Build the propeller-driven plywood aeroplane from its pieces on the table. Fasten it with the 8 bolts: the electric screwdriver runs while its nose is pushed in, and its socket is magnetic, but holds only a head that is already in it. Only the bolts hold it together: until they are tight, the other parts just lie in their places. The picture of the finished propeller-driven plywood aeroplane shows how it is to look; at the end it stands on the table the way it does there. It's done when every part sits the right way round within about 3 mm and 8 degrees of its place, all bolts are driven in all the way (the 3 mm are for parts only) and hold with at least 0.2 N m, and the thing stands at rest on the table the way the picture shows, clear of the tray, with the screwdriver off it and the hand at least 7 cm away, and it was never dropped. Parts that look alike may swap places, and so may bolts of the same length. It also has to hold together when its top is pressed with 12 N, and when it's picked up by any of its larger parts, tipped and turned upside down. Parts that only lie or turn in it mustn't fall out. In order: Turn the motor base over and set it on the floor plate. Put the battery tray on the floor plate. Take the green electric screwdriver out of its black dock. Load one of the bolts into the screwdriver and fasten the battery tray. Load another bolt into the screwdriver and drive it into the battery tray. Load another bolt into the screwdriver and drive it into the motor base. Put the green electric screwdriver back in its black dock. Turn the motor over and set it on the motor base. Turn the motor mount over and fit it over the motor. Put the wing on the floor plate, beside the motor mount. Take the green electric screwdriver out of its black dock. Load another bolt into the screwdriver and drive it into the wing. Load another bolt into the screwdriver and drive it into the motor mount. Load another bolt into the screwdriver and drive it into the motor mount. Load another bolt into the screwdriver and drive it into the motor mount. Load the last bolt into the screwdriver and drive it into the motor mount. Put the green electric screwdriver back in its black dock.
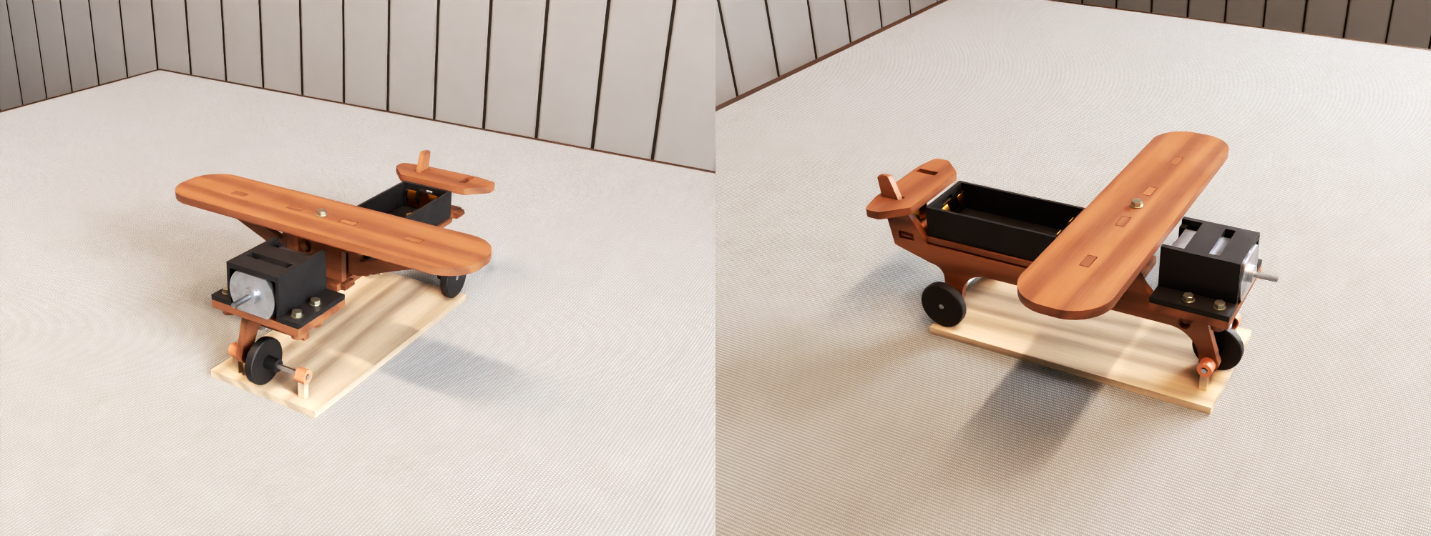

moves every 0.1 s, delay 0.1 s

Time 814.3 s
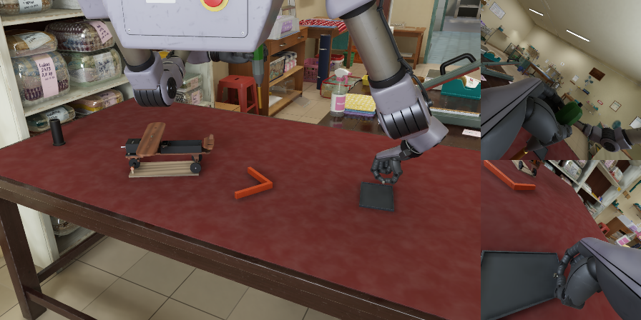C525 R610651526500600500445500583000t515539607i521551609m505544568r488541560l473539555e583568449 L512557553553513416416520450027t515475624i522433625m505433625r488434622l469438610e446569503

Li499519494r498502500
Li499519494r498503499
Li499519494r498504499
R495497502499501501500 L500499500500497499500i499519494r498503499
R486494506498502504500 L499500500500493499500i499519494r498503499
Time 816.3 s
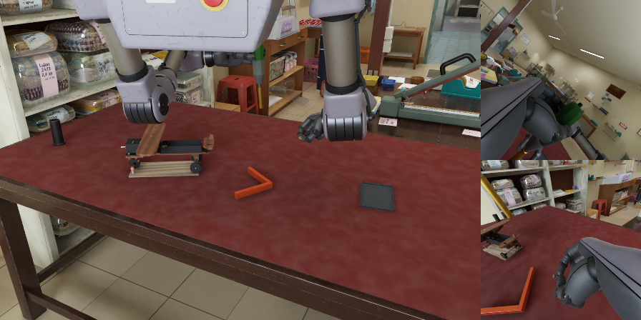C525 R543623551433571479480510597000t515539608i521551610m505544568r488541560l473539555e555576463 L512558553574509434434522429027t515475624i522433625m505433625r488434622l469438610e442576489

R455482517493508514500 Li499519494r498503499
R456482517493508513500 Li499519494r498503500
R457483516493508513500 Li499519494r498502500
R463483513494507511500 Li499519494r498503499
R475484507496505508500 Li499519494r498504499
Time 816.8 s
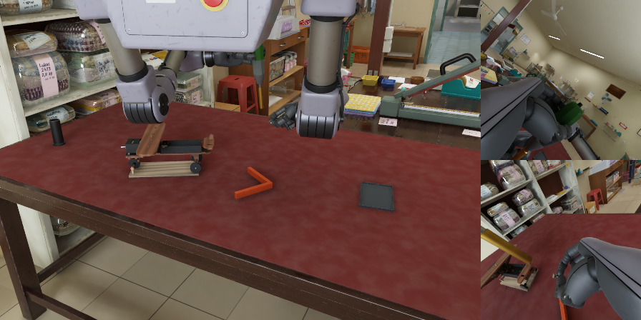C525 R522615559417553481490519598000t515539608i521551610m505544568r488541560l473539555e543576466 L512557553574509434434522429027t515475624i522433625m505433625r487433622l469438610e442576489

R485483503497503505500 Li499519494r498503499
R492483500 Li499519494r498503499
R497488499 Li499519494r498503499
R499494499 Li499519494r498503500
Li499519494r498503500
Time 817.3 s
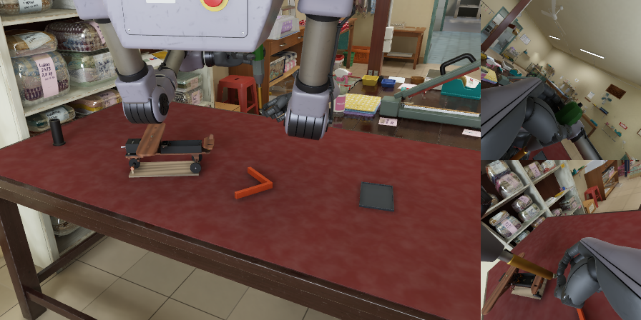C525 R516607560414547483492522597000t515539608i521551610m505544568r488541560l473539555e537577466 L512558553574509434434522429027t515475624i522433625m505433625r487434622l469438610e442576489

Li499519494r498503499
Li499519494r498504499
Li499519494r498504499
Li499519494r498503499
Li499519494r498503499
Li499519494r498503499
Li499519494r498503499
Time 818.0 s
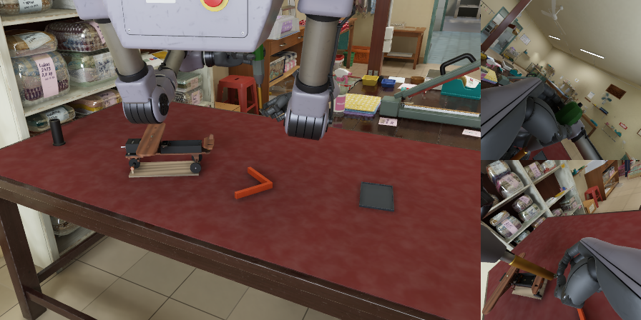C525 R516607560414547482492522597000t515539608i521551610m505544568r488541560l473539555e537577466 L512558553574509434434522429027t515475624i522433625m505433625r488434622l469438610e442576489

Ri500495496 Li499519494r498503499
Li499519494r498503500
Li499519494r498502500
Li499519494r498503499
Li499519494r498504499
Li499519494r498503499
Li499519494r498503499
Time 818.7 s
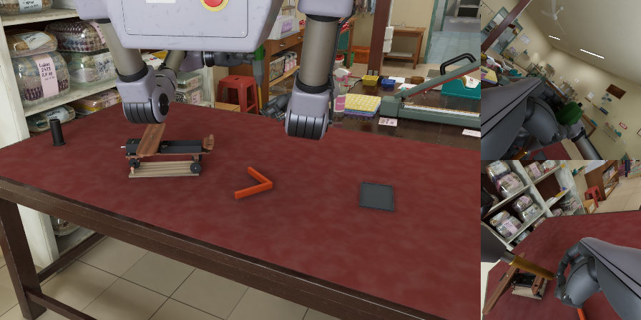C525 R516607560414547482492522597000t515539608i521551609m505544568r488541560l473539555e537577466 L512558553574509434434522429027t515475624i522433625m505433625r488434622l469438610e442576489

Li499519494r498503499
Li499519494r498503500
Li499519494r498502500
Li499519494r498503499
Li499519494r498504499
Li499519494r498503499
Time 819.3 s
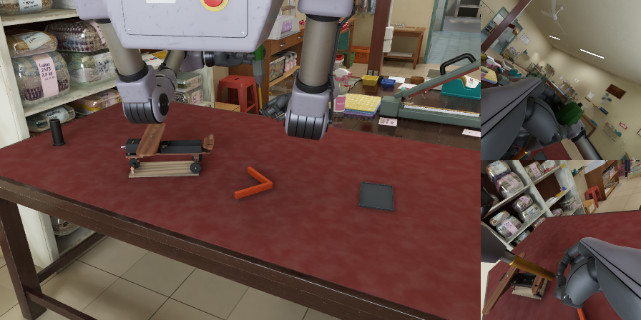C525 R516607560414547482492522597000t515539608i521551609m505544568r488541560l473539555e537577466 L512558553574509434434522429027t515475624i522433625m505433625r488434622l469438610e442576489

Li499519494r498503499
Li499519494r498503499
Li499519494r498503499
Li499519494r498503500
Li499519494r498502500
Li499519494r498503499
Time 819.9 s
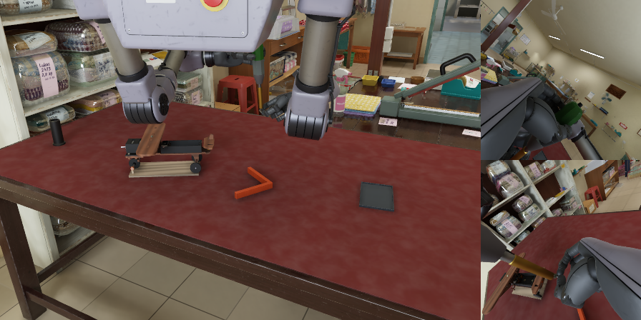C525 R516607560414547482492522597000t515539608i521551609m505544568r488541560l473539555e537577466 L512558553574509434434522429027t515475624i522433625m505433625r487434622l469438610e442576489

Li499519494r498504499
Li499519494r498503499
Li499519494r498503499
Li499519494r498503499
Li499519494r498503500
Li499519494r498502500
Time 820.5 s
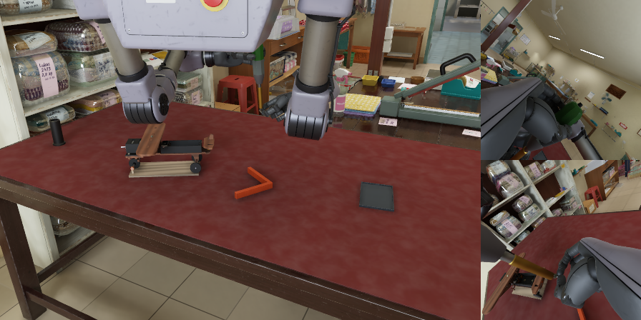C525 R516607560414547482492522597000t515539608i521551609m505544568r488541560l473539555e537577466 L512558553574509434434522429027t515475624i522433625m505433625r487434622l469438610e442576489

Li499519494r498503499
Li499519494r498504499
Li499519494r498503499
Li499519494r498503499
Li499519494r498503499
Li499519494r498503500
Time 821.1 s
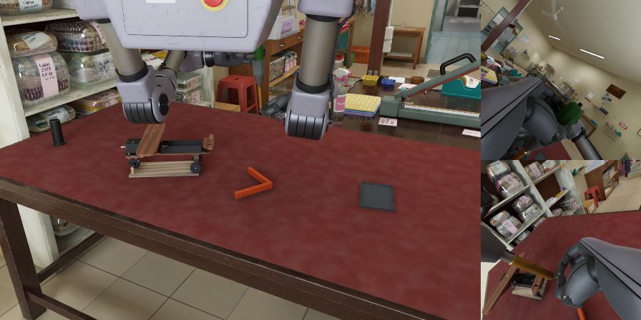C525 R516607560414547482492522597000t515539608i521551609m505544568r488541560l473539555e537577466 L512558553574509434434522429027t515475624i522433625m505433625r488434622l469438610e442576489

Li499519494r498502500
Li499519494r498503499
Li499519494r498504499
Li499519494r498503499
Li499519494r498503499
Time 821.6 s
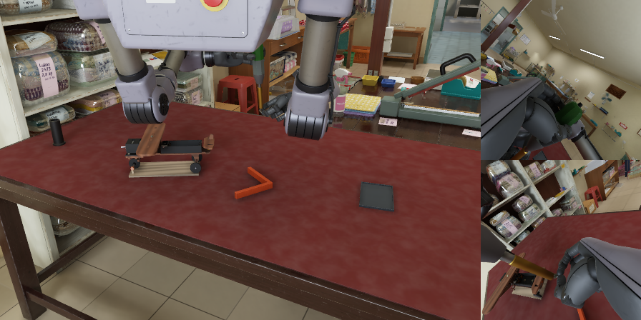C525 R516607560414547482492522597000t515539608i521551609m505544568r488541560l473539555e537577466 L512558553574509434434522429027t515475624i522433625m505433625r488434622l469438610e442576489

Li499519494r498503499
Li499519494r498503499
Li499519494r498503500
Li499519494r498502500
Li499519494r498503499
Li499519494r498504499
Li499519494r498503499
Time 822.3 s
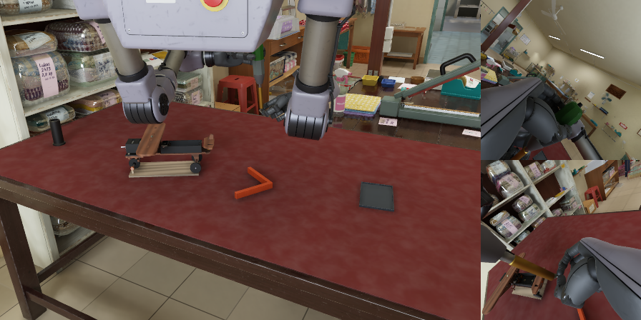C525 R516607560414547482492522597000t515539608i521551609m505544568r488541560l473539555e537577466 L512558553574509434434522429027t515475624i522433625m505433625r487434622l469438610e442576489

Li499519494r498503499
Li499519494r498503499
Li499519494r498503500
Li499519494r498502500
Li499519494r498503499
Li499519494r498504499
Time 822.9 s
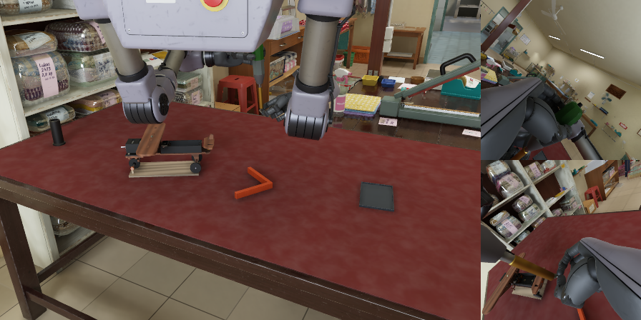C525 R516607560414547482492522597000t515539608i521551609m505544568r488541560l473539555e537577466 L512558553574509434434522429027t515475624i522433625m505433625r487433622l469438610e442576489

Li499519494r498503499
Li499519494r498503499
Li499519494r498503499
Li499519494r498503500
Li499519494r498502500
Li499519494r498503499
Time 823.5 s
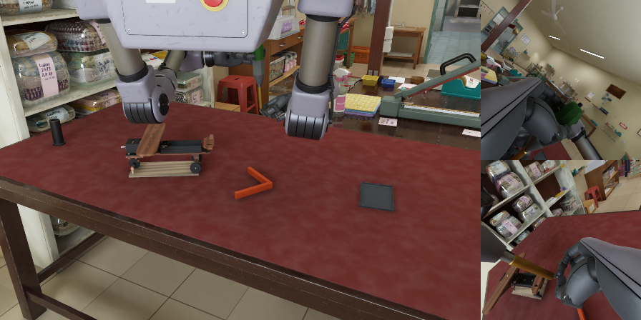C525 R516607560414547482492522597000t515539608i521551609m505544568r488541560l473539555e537577466 L512558553574509434434522429027t515475624i522433625m505433625r487434622l469438610e442576489

Li499519494r498504499
Li499519494r498503499
Li499519494r498503499
Li499519494r498503499
Rt502502499 Li499519494r498503500
Li499519494r498503500
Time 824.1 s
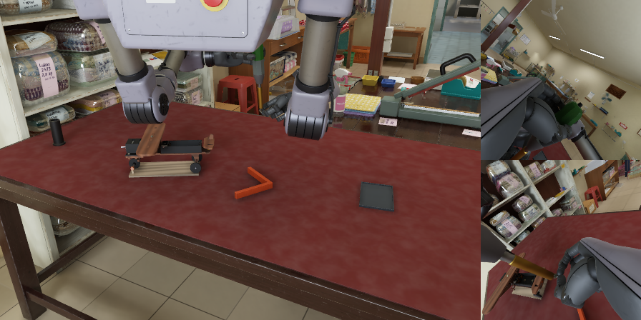C525 R516607560414547482492522597000t515539608i521551609m505544568r488541560l473539555e537577466 L512558553574509434434522429027t515475624i522433625m505433625r488434622l469438610e442576489

Li499519494r498503499
R501499499498502502500 Li499519494r498504499
R501497496496505505500 Li499519494r498504499
R501496496496505505500 Li499519494r498503499
R500497497 Li499519494r498503499
